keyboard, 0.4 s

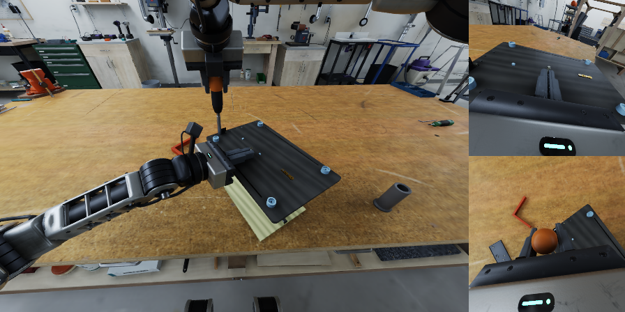R -46 135 412, -5 86 50, 99 0 10, 34. L 34 263 301, 85 15 51, 51 0 -86, 2. Base. Head -2 42. Camera 449, 0 67 74, 100 0 0

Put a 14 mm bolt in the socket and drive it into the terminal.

R> r17 s1 x10 L> x2
